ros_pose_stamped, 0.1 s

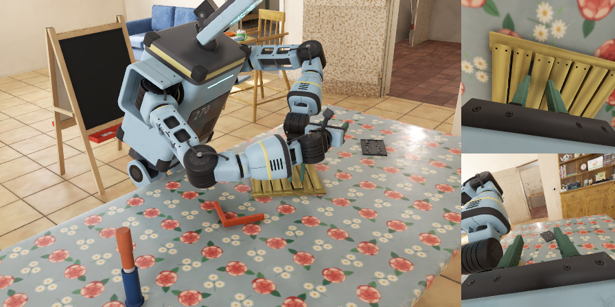R 591 -10 271, 0 100 -1, 100 0 0, 58. L 455 12 35, 1 -1 -100, -85 -52 0, 30. Base. Camera 993 -1318 810, -47 77 -43, 86 50 -4
right_pose: {position: {x: 0.5909, y: -0.0097, z: 0.2710}, orientation: {x: -0.501, y: -0.501, z: -0.500, w: 0.497}}
right_gripper: {position: 0.0579}
left_pose: {position: {x: 0.4547, y: 0.0119, z: 0.0353}, orientation: {x: 0.872, y: -0.490, z: 0.008, w: 0.004}}
left_gripper: {position: 0.0300}
base: {forward: 0.0000, left: 0.0000, turn_left: 0.000}

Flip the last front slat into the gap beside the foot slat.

right_pose: {position: {x: 0.5909, y: -0.0097, z: 0.2709}, orientation: {x: -0.501, y: -0.501, z: -0.500, w: 0.497}}
left_pose: {position: {x: 0.4547, y: 0.0119, z: 0.0343}, orientation: {x: 0.872, y: -0.490, z: 0.008, w: 0.003}}
left_gripper: {position: 0.0014}
base: {forward: 0.0000, left: 0.0001, turn_left: 0.000}
